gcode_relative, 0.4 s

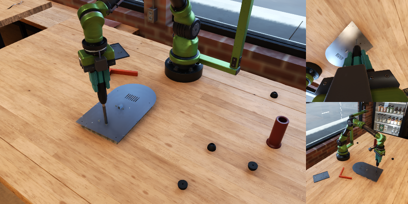R 473 -29 194, 0 0 -100, 89 -46 0, 28. Camera 968 527 720, -63 -45 -63, -58 81 0

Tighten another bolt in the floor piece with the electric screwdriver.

G91 G1 X0.4 Y-0.2 Z-6.3 A0.0 B0.0 C0.0 S0.4
